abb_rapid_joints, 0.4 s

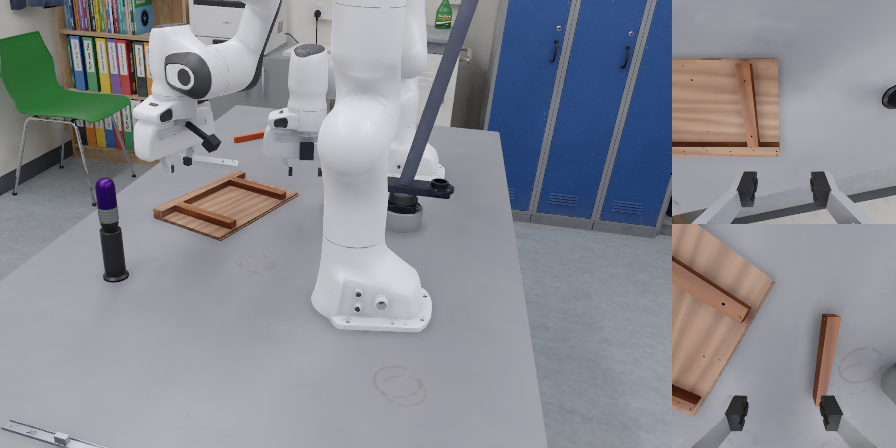R joints 14 5 48 156 -11 21 -33, 235 0 107, 0 0 -100, -97 -26 0, 60. L joints 2 0 22 148 0 31 -176, 469 181 161, 1 -1 -100, 33 94 0, 45. Camera -71 1325 632, 15 -89 -44, -98 -19 5
T_ROB_R: MoveAbsJ [13.5,5.2,48.2,156.1,-11.2,20.6,-33.1], vmax, fine, tool0;
T_ROB_R: g_MoveTo 60.4;
T_ROB_L: MoveAbsJ [1.9,0.1,21.6,148.1,-0.1,31.0,-175.6], vmax, fine, tool0;
T_ROB_L: g_MoveTo 44.5;

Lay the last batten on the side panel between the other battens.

T_ROB_R: MoveAbsJ [14.6,6.0,47.3,158.6,-13.5,18.1,-30.6], vmax, fine, tool0;
T_ROB_R: g_MoveTo 40.3;
T_ROB_L: MoveAbsJ [1.9,0.1,21.6,148.1,-0.2,31.0,-175.5], vmax, fine, tool0;
